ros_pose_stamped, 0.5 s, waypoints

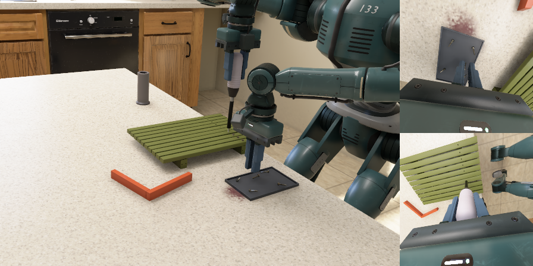R 425 -82 199, 1 0 -100, -100 0 -1, 33. L 502 114 42, 0 0 -100, 7 -100 0, 10. Base. Camera 1110 766 490, -52 -76 -39, -84 54 7
right_pose: {position: {x: 0.4254, y: -0.0822, z: 0.1991}, orientation: {x: -0.708, y: 0.706, z: -0.001, w: 0.003}}
right_gripper: {position: 0.0333}
left_pose: {position: {x: 0.5017, y: 0.1143, z: 0.0419}, orientation: {x: -0.999, y: -0.038, z: 0.000, w: 0.000}}
left_gripper: {position: 0.0103}
base: {forward: 0.0000, left: 0.0000, turn_left: 0.000}

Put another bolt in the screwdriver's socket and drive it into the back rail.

right_pose: {position: {x: 0.4253, y: -0.0822, z: 0.2003}, orientation: {x: -0.708, y: 0.706, z: -0.001, w: 0.003}}
right_gripper: {position: 0.0000}
left_pose: {position: {x: 0.5017, y: 0.1143, z: 0.0420}, orientation: {x: -0.999, y: -0.038, z: -0.001, w: 0.000}}
